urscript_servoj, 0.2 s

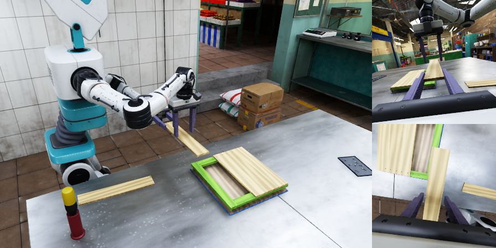R joints 79 78 -70 112 90 -99 123, 391 -395 950, 0 -1 -100, -100 -1 0, 68. L joints 50 9 -86 82 -14 18 -116, 390 -266 921, 1 -100 0, -100 -1 -1, 57. Torso joints 345. Base. Camera -137 -1309 1555, 45 76 -47, 87 -50 2
servoj([1.3769, 1.3584, -1.2252, 1.9578, 1.5784, -1.7363, 2.1537]) # right
rq_move(121) # right
servoj([0.8813, 0.1636, -1.4930, 1.4285, -0.2362, 0.3082, -2.0302]) # left
rq_move(142) # left
set_torso([0.345])
set_base([0.000, 0.000, 0.0000])

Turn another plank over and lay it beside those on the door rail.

servoj([1.3467, 1.3649, -1.2385, 1.9640, 1.5581, -1.6964, 2.1513]) # right
servoj([0.8772, 0.1631, -1.4892, 1.4271, -0.2364, 0.3117, -2.0338]) # left
rq_move(162) # left
